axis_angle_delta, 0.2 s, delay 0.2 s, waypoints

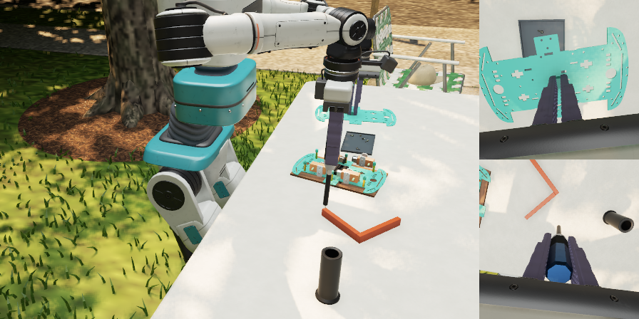R 400 -332 222, -1 -1 -100, 0 -100 1, 28. L 416 238 99, -2 -1 -100, -100 -8 2, 7. Base. Camera 451 -1186 658, -25 85 -47, 96 27 -1

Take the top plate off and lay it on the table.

right position: 0.0 0.0 0.1; rotation: 0.05 0.00 1.00 0.3; gripper: 1.8
left position: 0.4 8.3 -1.3; rotation: 0.12 -0.04 0.99 4.0; gripper: 0.0
base: 0.0 0.0 0.0
